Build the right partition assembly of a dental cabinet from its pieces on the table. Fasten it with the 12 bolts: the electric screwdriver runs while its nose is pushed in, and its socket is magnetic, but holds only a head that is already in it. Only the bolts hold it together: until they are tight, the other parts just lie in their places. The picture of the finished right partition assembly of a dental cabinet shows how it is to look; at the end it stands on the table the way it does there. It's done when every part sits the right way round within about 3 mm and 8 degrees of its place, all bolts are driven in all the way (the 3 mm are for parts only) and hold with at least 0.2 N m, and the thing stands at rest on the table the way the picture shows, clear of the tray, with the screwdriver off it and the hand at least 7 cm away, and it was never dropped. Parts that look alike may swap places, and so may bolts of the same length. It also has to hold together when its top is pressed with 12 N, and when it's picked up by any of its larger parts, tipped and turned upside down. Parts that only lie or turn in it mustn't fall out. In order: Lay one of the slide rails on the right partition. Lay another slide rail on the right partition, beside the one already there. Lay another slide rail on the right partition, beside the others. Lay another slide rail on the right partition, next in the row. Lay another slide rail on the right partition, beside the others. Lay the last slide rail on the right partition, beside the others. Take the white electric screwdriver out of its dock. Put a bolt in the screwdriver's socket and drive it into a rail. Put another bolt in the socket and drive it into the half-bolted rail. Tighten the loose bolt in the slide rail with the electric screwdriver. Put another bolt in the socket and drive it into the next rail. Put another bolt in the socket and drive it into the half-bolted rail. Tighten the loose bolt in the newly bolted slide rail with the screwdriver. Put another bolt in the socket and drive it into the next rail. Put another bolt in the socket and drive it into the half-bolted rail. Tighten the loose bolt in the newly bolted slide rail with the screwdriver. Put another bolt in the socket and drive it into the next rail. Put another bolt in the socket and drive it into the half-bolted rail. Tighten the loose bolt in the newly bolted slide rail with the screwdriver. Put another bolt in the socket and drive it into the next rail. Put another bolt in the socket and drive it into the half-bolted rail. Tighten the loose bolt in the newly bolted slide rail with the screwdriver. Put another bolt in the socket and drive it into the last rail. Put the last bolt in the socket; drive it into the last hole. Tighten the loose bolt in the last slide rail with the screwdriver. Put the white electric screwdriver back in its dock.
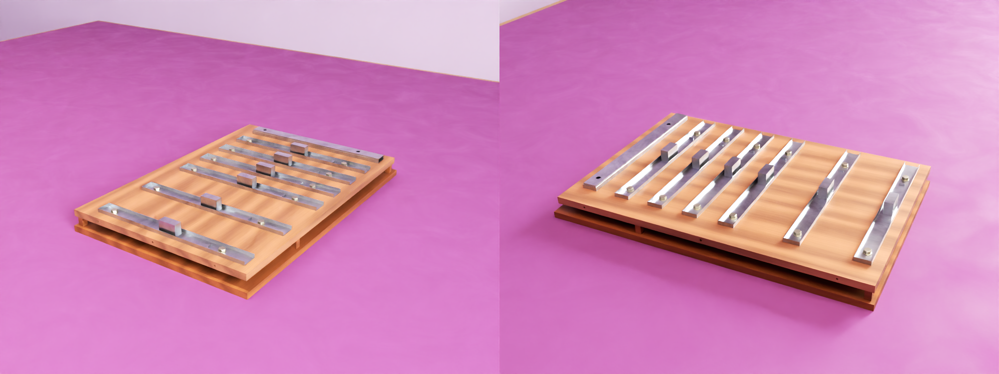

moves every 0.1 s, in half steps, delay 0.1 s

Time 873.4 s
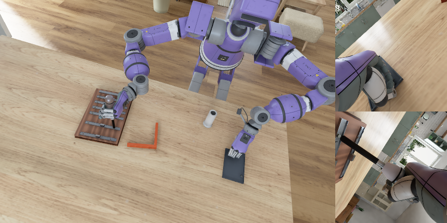C554 R455687376402505482518505402000t535564602i520538568m506537567r491534562e485677482 L608727360497600495553505585000t518460606i519449607m506457573r490460565e691651399

L493502489m500500497r500500497
Rm499507492 L492502487m500500497r500500497
L492502487m500500497
L492502487t501496498i501503498m500500497r500500497
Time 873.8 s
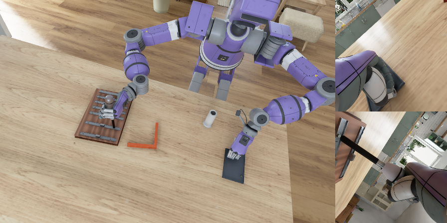C554 R455687376402505482518505402000t535564602i520538568m505537567r491534562e485677482 L606727357497600495553505585000t518460606i519449607m506456569r490460561e689651397

Rr499508493 L494502487m500500497r500499497
L495502490m500500497
L495498490t500496498m500499498r500499499e491492495
Rm500507492 L498494493i500504498m500499498r500499499
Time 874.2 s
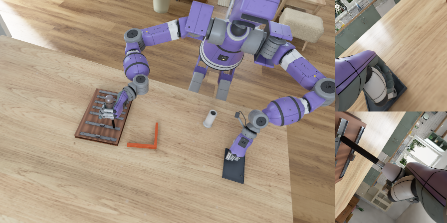C554 R455687376402505482518505402000t535564602i520538568m505537567r491533562e485677482 L605727354497600496553505585000t518460606i520449607m506456566r490459558e687651396

Ri500508489 L504488495i500503498m500499500r500499500
L511480491t500500499i499499499m500501504r500500503
L518480485t500504500i499494500m500501504r500502506
L523482482t500505500i499493500m500501508r500502507
